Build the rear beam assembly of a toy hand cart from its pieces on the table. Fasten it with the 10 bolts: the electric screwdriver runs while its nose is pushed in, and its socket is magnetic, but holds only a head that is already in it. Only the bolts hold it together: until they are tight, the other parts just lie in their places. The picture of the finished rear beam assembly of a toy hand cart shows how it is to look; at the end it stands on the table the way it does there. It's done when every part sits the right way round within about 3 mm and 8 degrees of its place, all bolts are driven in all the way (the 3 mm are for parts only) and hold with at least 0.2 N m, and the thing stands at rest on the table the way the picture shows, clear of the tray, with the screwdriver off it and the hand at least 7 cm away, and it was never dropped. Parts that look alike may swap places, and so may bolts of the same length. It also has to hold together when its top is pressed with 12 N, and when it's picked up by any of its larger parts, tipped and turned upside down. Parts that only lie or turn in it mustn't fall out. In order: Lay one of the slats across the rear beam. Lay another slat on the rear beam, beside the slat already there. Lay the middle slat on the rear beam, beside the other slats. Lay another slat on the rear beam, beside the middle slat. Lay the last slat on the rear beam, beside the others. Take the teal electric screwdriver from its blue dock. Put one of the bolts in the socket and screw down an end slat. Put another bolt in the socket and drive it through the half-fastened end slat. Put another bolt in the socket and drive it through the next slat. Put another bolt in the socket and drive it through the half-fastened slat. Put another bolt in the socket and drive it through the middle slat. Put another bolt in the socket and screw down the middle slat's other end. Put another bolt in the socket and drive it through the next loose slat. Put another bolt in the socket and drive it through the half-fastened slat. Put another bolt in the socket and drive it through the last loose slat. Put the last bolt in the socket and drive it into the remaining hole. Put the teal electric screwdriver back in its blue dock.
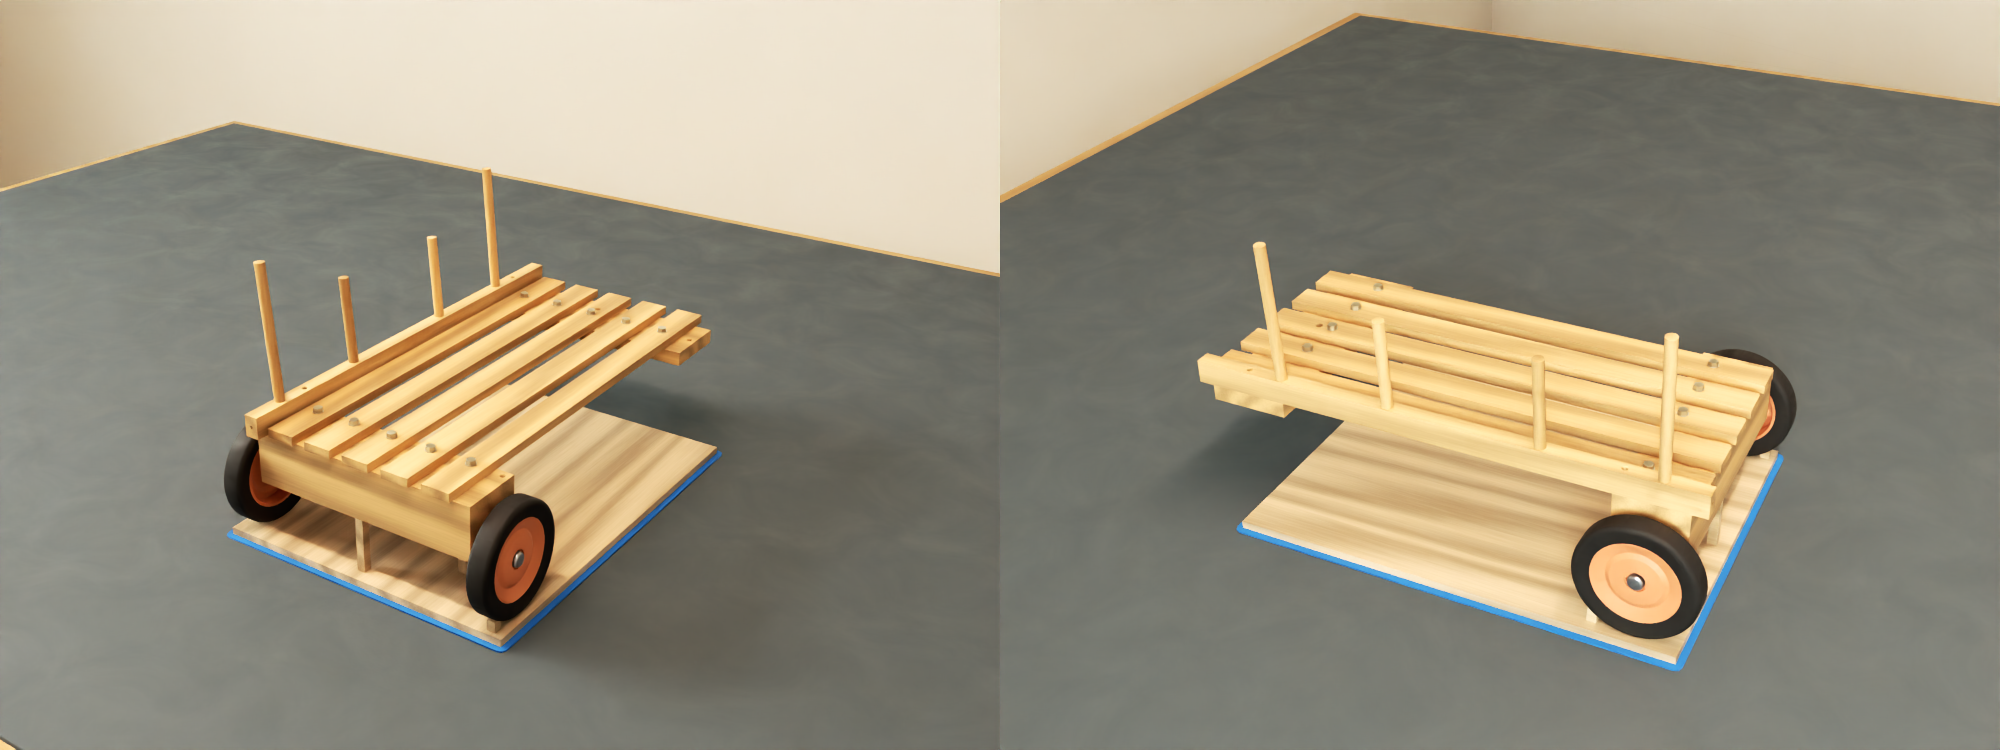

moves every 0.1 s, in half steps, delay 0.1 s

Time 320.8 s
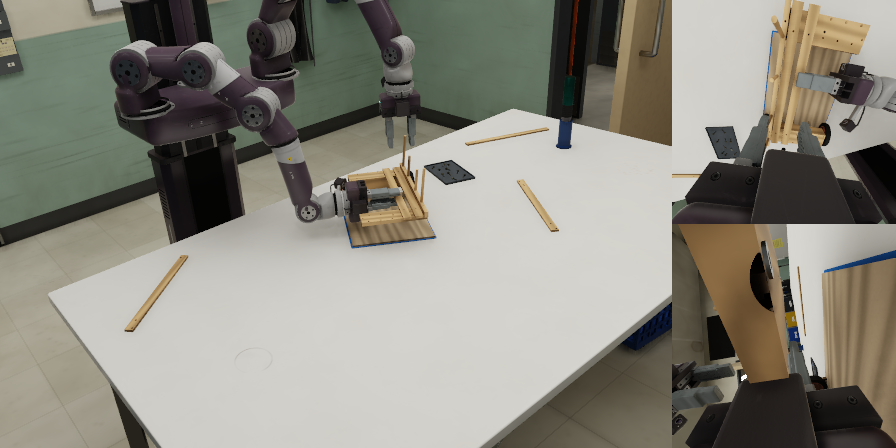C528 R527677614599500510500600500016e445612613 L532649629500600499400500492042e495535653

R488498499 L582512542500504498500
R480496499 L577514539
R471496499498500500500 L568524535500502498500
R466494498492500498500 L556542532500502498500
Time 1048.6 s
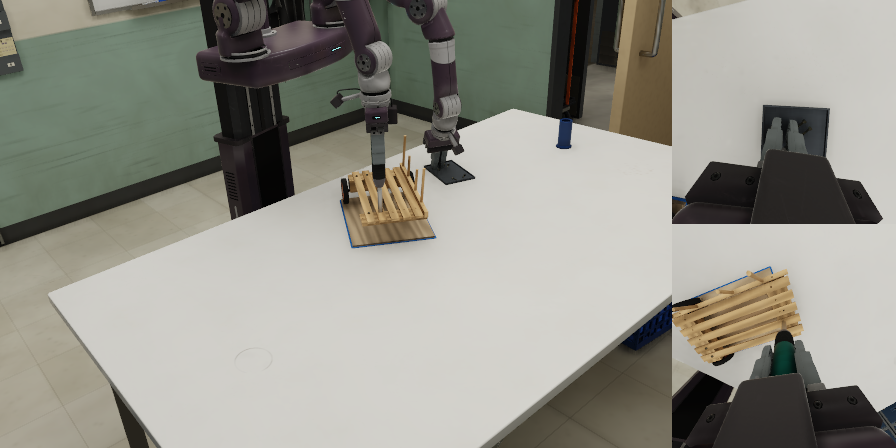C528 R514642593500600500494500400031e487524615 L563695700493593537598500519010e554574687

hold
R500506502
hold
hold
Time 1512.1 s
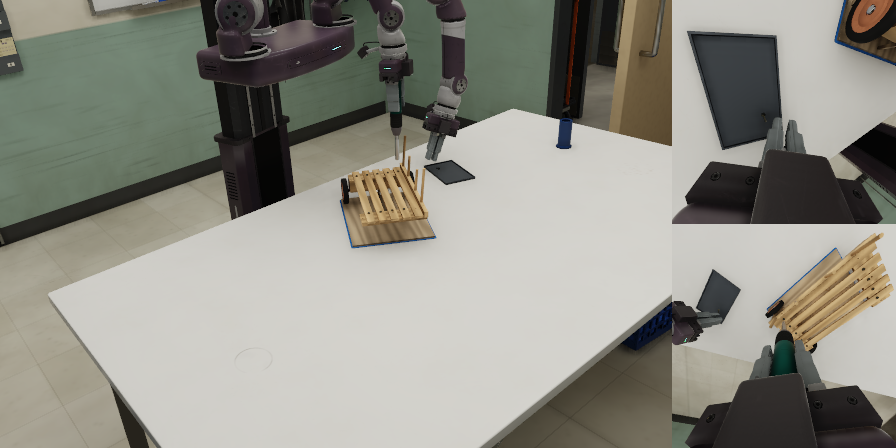C528 R530631651502600499459500409031e494513653 L558689698468592480407465488008e567566712

L501500502525434506500
L500500502525434506500
L500500502524432504500
L500502502524430504500
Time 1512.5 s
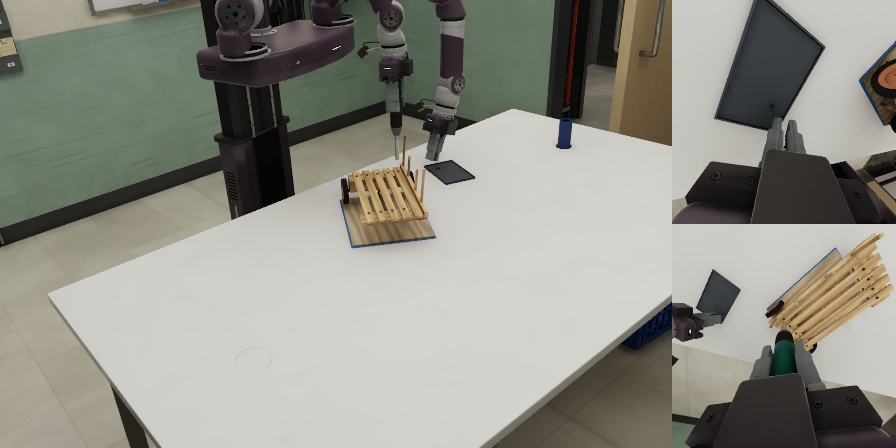C528 R530631651502600499459500409031e494513653 L559689698472594483428467439008e567565711

L502502500524428504500
L500502502521428505500
L500500502520428503500
L500500502520428503500
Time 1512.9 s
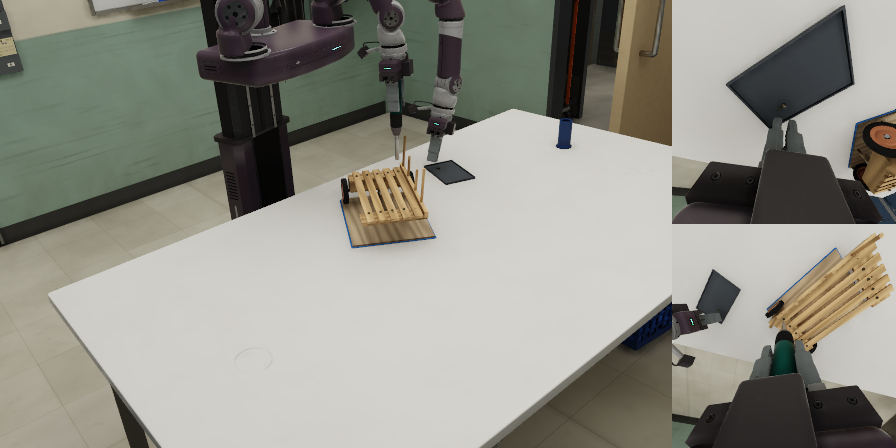C528 R530631651502600499459501409031e494513653 L559690699478596486471479407008e567565709

L500500502520426503500
L500500500518428500500
L500498500516432500500
L500498500515434499500
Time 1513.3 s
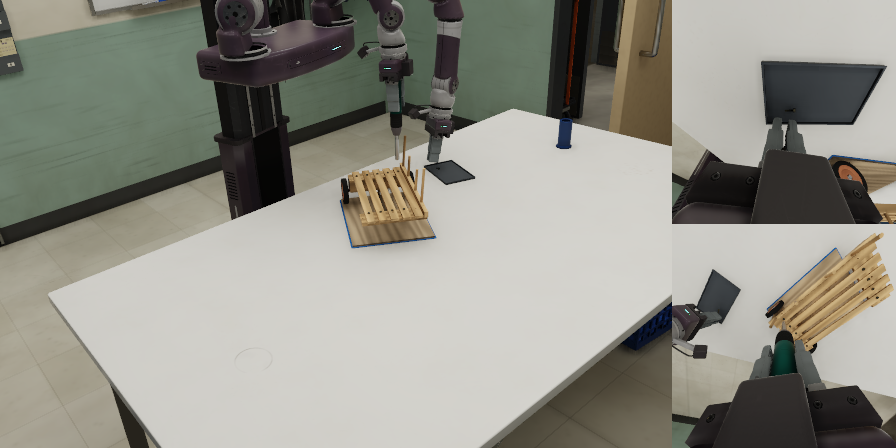C528 R530631651502600499459500409031e494513653 L560690699483598489524493403008e566564707

L500500500515430499500
L500500502513428499500
L500500502513426499500
L500500502513426497500
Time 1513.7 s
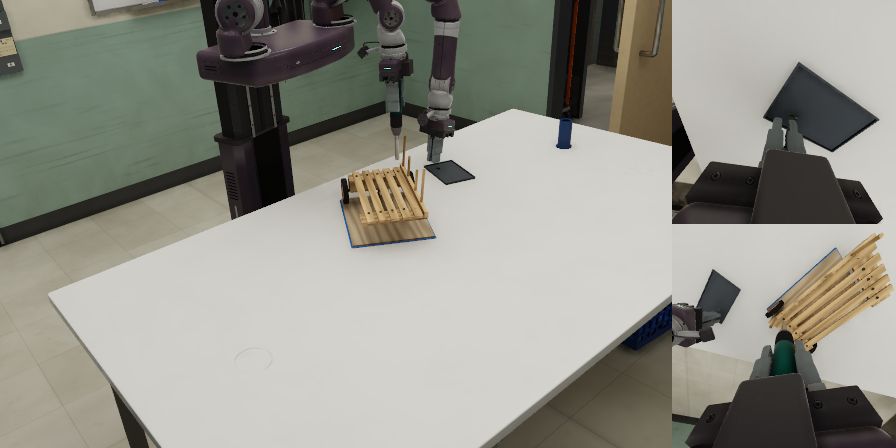C528 R530631651502600499459501409031e494513653 L560691699488599492569502427008e564564705

L500500502513426497500
L500500502511426496500
L501500502509426496500
L501500502507428496500
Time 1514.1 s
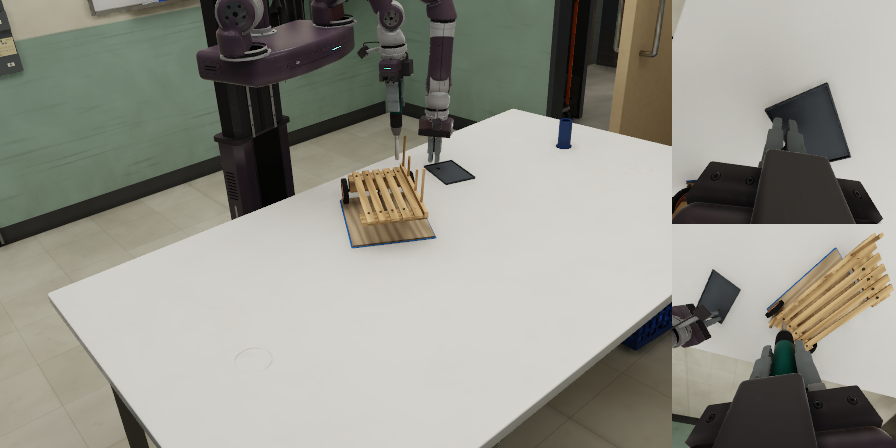C528 R530631651502600499459501409031e494513653 L561691700493600495597505474008e561564704

L500500500508430494500
L500500500506436493500
L500500502505444495500
L500500502503456497500
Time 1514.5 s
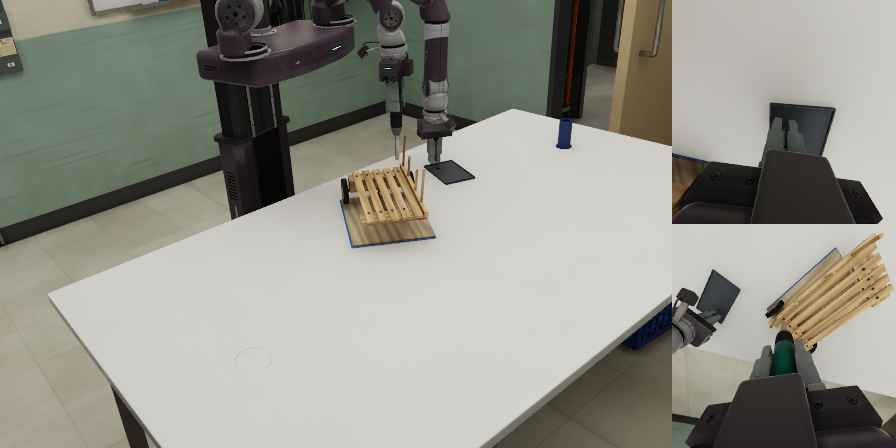C528 R530631651502600499459500409031e494513653 L561692700499600499597502525008e555565704

L498500501502472499500
L498500500502486499500
hold
hold
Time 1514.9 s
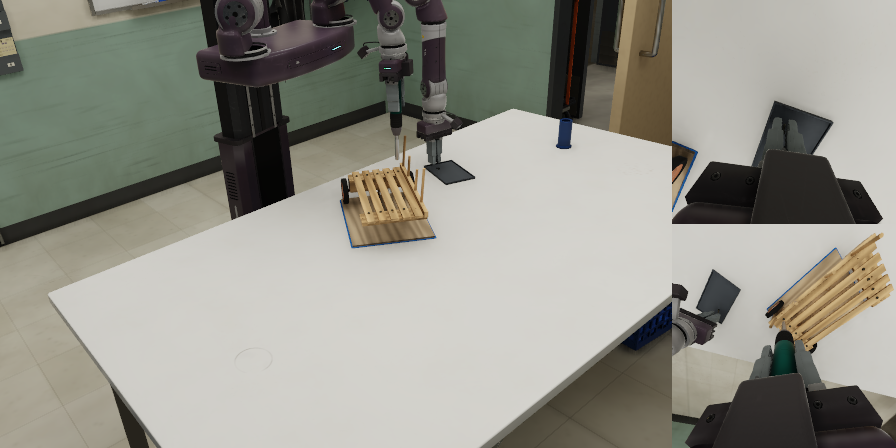C528 R530631651502600499459501409031e494513653 L561692700500600500588500547008e553565704

hold
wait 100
L500500502
L501504502
L501506502
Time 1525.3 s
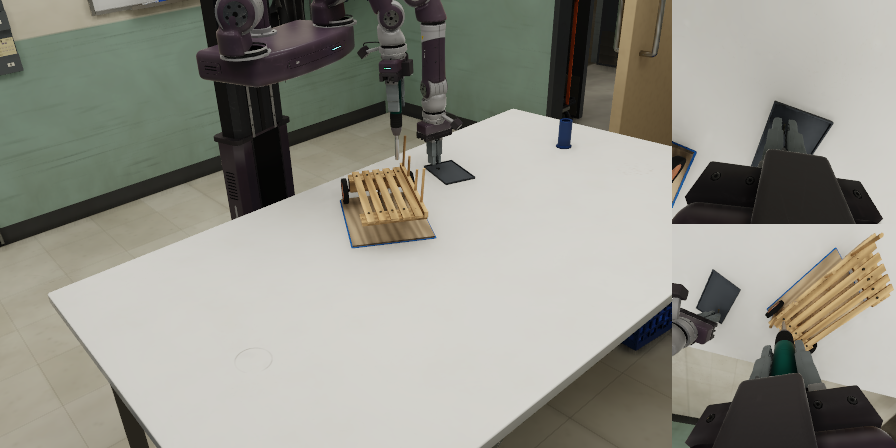C528 R530631651502600499459501409031e494513653 L561692700500600501588499547008e553566704

L500506502
L498506501
L498508501
L498508500
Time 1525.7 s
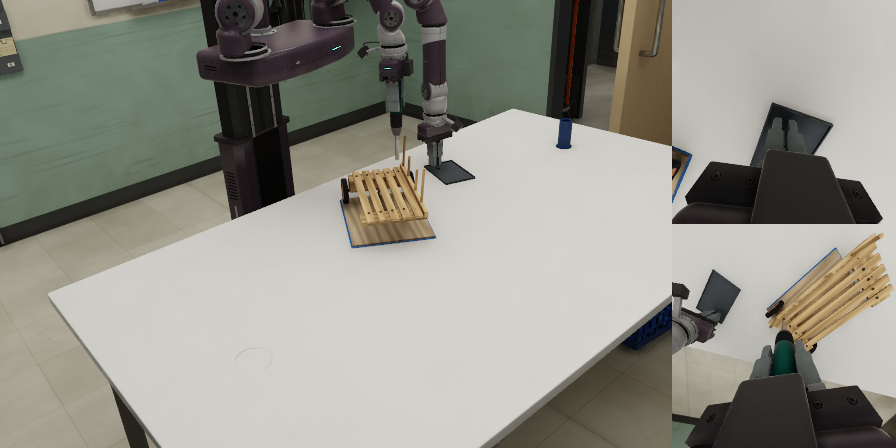C528 R530631651502600499459501409031e494513653 L562694701500600501588500547008e553567704

L498506500
L498504500
L498502500
L498500500
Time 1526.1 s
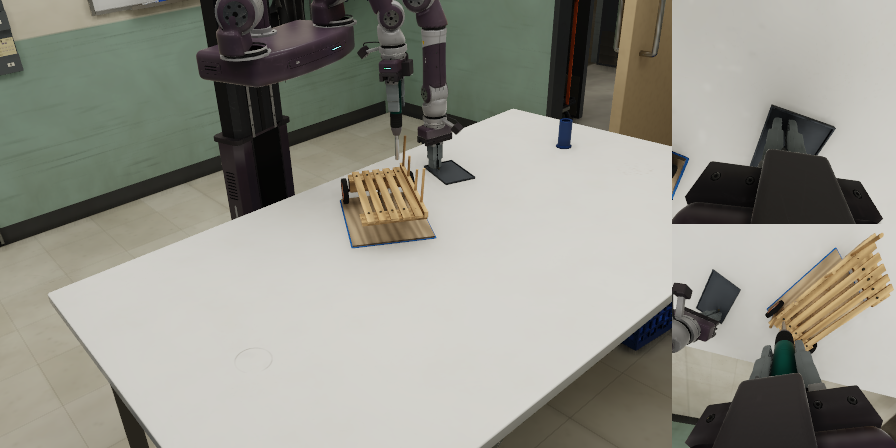C528 R530631651502600499459501409031e494513653 L562696701500600501588500547008e553569704

hold
L498500500
L498502500
hold
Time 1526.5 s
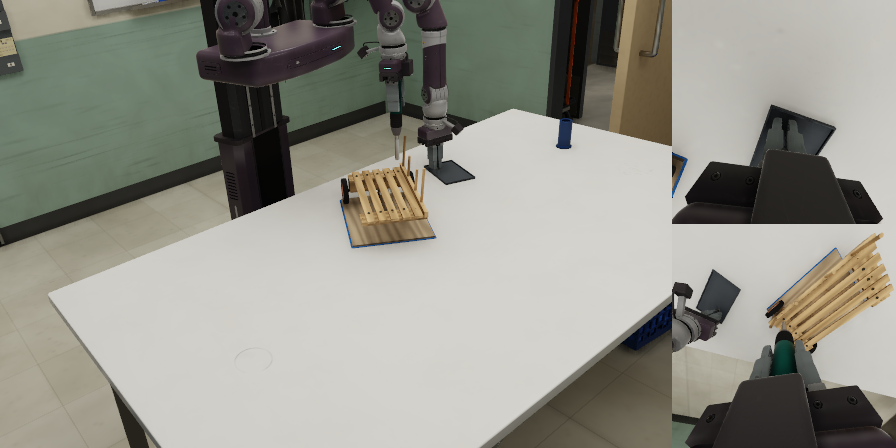C528 R530631651502600499459501409031e494513653 L562696701500600501588499547008e553570704

hold
L498502501
L498498501
hold
L498498500
hold
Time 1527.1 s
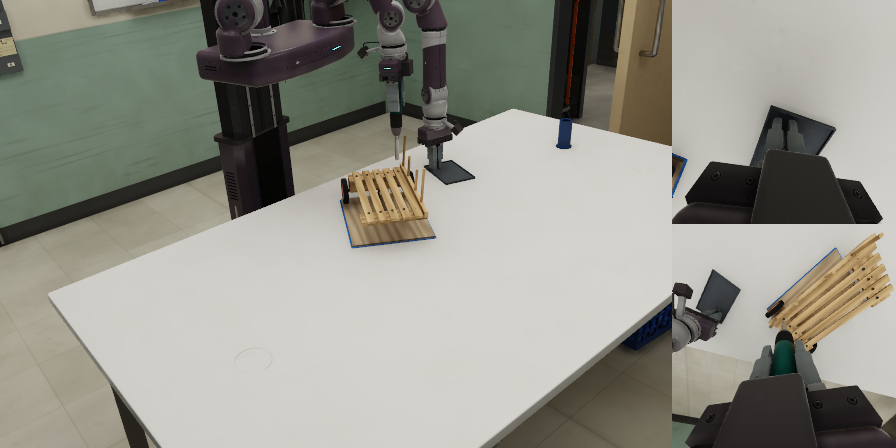C528 R530631651502600499459501409031e494513653 L562697701500600501588500547008e553570704

hold
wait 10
L498498501500500500497
hold
hold
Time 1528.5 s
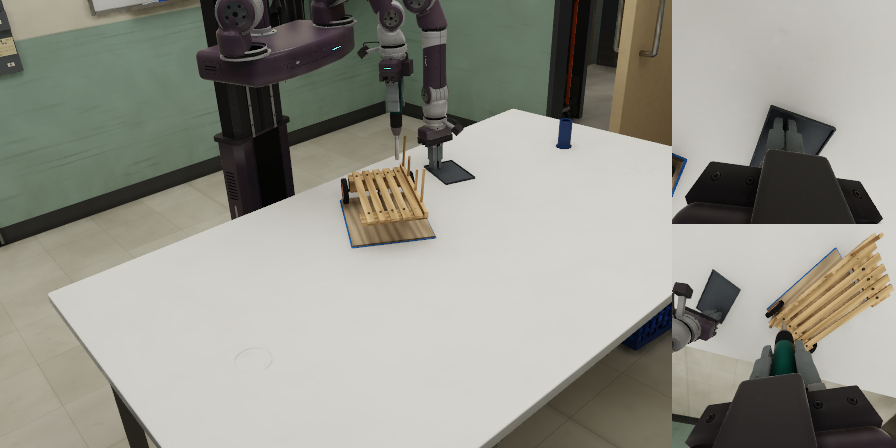C528 R530631651502600499459501409031e494513653 L562697701500600501588500547002e553570704

L496498499500500500497
hold
hold
hold
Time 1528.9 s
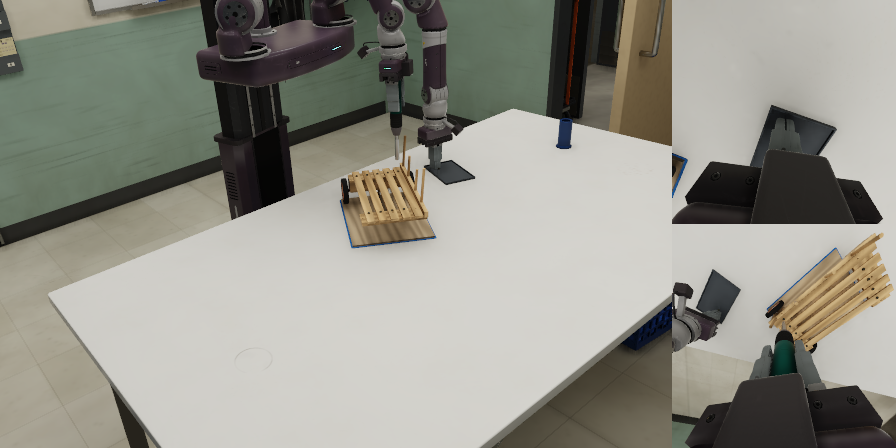C528 R530631651502600499459501409031e494513653 L562697701500600501588500547001e553570704

hold
hold
hold
L498498501500500498506
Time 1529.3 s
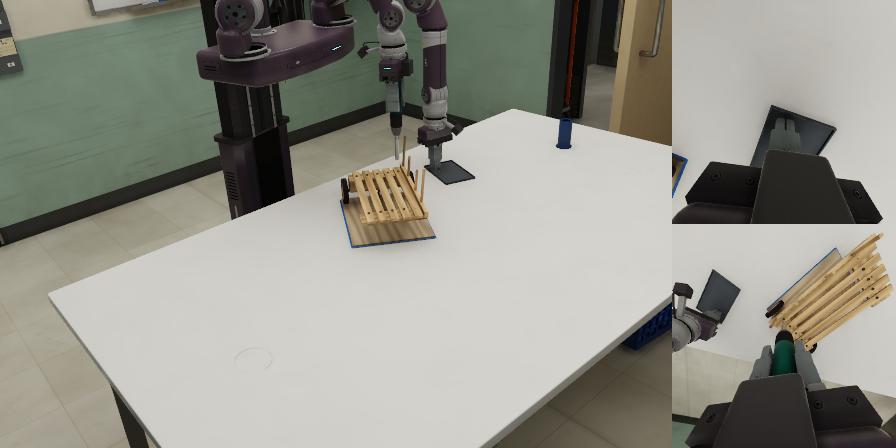C528 R530631651502600499459501409031e494513653 L562697701500600501588500547002e553570704

hold
hold
L498498500
hold
hold
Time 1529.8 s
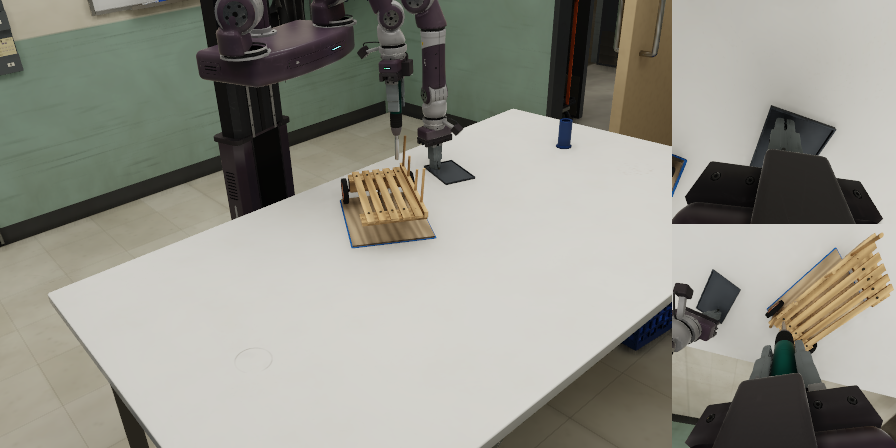C528 R530631651502600499459501409031e494513653 L562696701501600501588499547002e552570704

hold
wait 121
R490494500 L498494500
R482490500 L496488499
R469488501503496495500 L492478498498504501500
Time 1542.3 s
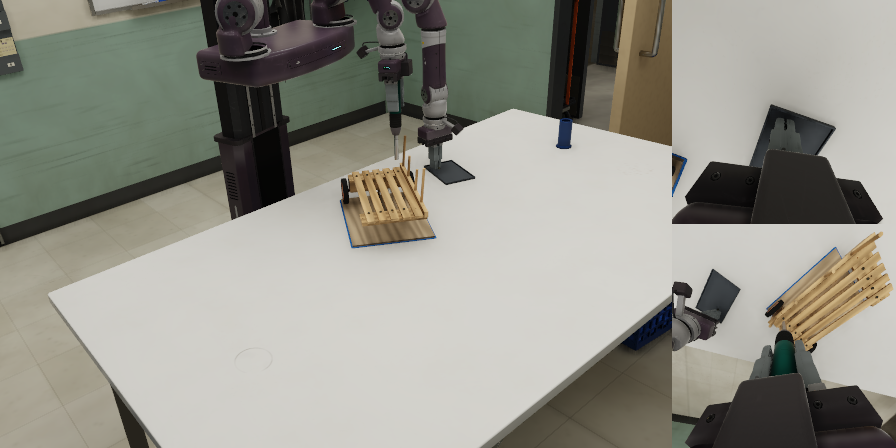C528 R529631651503600499459501409031e493513653 L562696701501600501588499547002e553570704

R463488501504490491500 L487468495495512505500
R462488503508484485500 L480462487492522508500
R466488504512480482500 L472462481489530512500
R471488501514478477500 L463460473484542515500
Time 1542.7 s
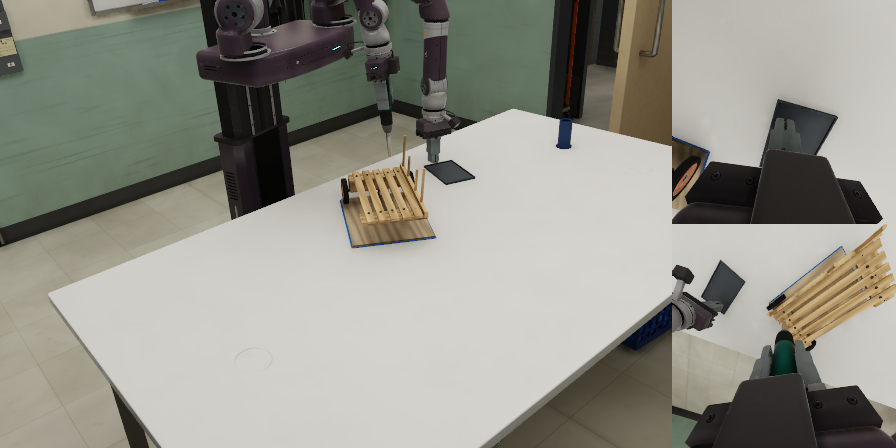C528 R522629652511599505467508406031e488509652 L559690699497600497593504537002e556564703

R475488502515474473500 L454458468478550515500
R476488505513472470500 L449458465473554516500
R478488505514472468500e404534496 L447458463472554516500
R480488506512472466500e436522491 L449458463470554515500
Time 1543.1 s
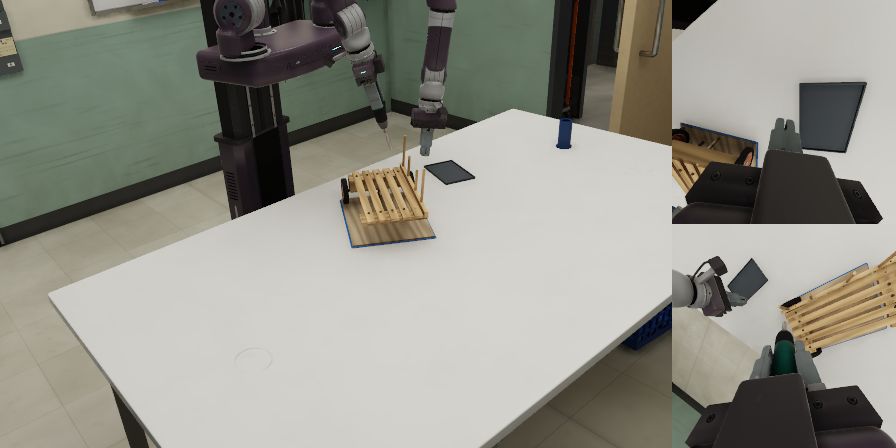C528 R518627652528594518488522403031e470512650 L551681692483597485599517500002e562556700

R480488507510472465500e471506483 L452456462468554515500
R483486504508474465500e489496477 L454456462466554512500
R479488503505478468500e493500476 L455460465465552510500
R470486505505480472500 L453456464459550507500
